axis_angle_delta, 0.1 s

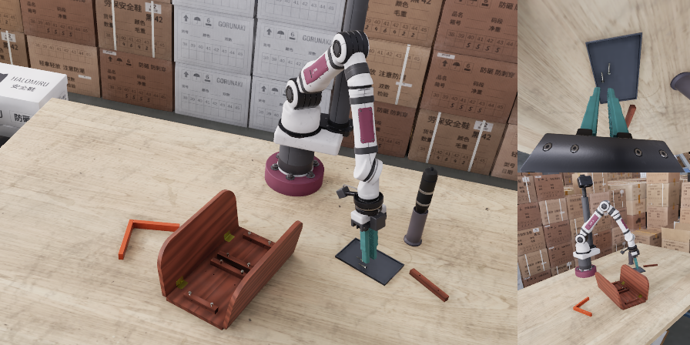R 311 254 48, 8 18 -98, -78 63 5, 13. Camera 1606 226 1195, -79 -16 -59, -25 97 7

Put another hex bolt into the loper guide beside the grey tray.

position: 0.0 -0.1 0.1; rotation: -0.04 0.26 -0.96 14.5
